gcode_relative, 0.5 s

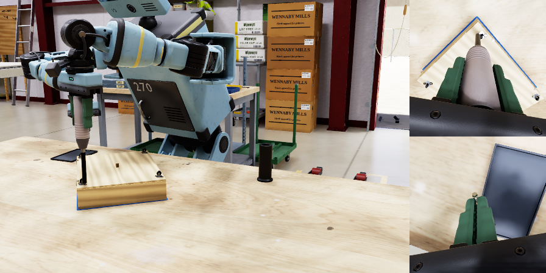R 362 -100 837, 20 25 -95, 67 -74 -5, 2. L 657 301 980, 0 -4 -100, -1 -100 4, 33. Base. Camera 1254 1145 1168, -77 -60 -22, -61 79 -1

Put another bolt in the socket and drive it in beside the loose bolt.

T1 G91 G1 X13.4 Y32.0 Z12.5 A7.2 B-13.1 C12.6 S0.0
T2 G91 G1 X0.0 Y0.0 Z0.0 A0.0 B0.0 C0.0 S0.6
